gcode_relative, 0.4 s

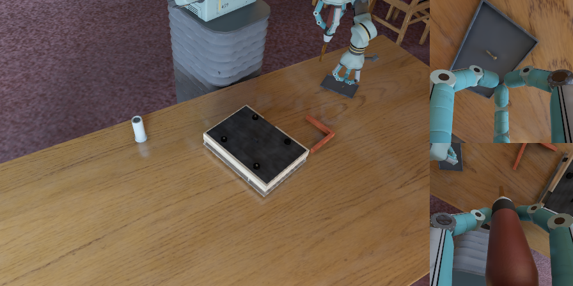R 515 69 372, 6 -1 -100, -10 -100 0, 23, tips 0 -20 144, 22 15 146, -11 5 142. L 544 270 55, -1 0 -100, 99 -13 -1, 8, tips 0 13 132, 11 -6 132, -10 -6 132. Base. Camera 1080 -875 1002, -49 40 -77, 62 78 1

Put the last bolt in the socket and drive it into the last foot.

T1 G91 G1 X0.0 Y0.0 Z0.0 A0.0 B0.0 C0.0 S8.9
T2 G91 G1 X-0.7 Y3.8 Z0.2 A-0.1 B0.0 C-16.1 S8.3
